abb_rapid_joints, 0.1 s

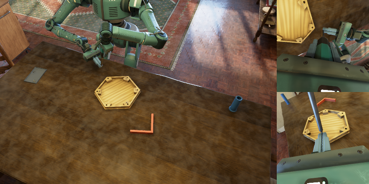R joints 41 36 -79 119 21 -30 -151, 377 66 126, 38 82 -42, 91 -42 0, 2. L joints 78 43 -64 107 -77 97 35, 406 125 276, -16 -31 -94, -47 -81 35, 34. Torso joints 401. Base. Camera 1259 703 1111, -59 -24 -77, -38 92 0
T_ROB_R: MoveAbsJ [41.1,36.3,-79.3,119.4,20.9,-29.6,-150.9], vmax, fine, tool0;
T_ROB_R: g_MoveTo 1.6;
T_ROB_L: MoveAbsJ [77.6,43.1,-63.9,107.0,-76.9,97.4,34.9], vmax, fine, tool0;
T_ROB_L: g_MoveTo 33.6;
Set_torso [400.7];
Set_base [0.0,0.0,0.0];

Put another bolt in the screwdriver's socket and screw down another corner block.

T_ROB_R: MoveAbsJ [41.5,36.1,-79.2,119.9,21.1,-30.4,-150.7], vmax, fine, tool0;
T_ROB_R: g_MoveTo 0.0;
T_ROB_L: MoveAbsJ [77.7,43.1,-63.8,107.0,-76.8,97.4,34.9], vmax, fine, tool0;
T_ROB_L: g_MoveTo 0.0;
Set_base [0.0,0.2,0.0];
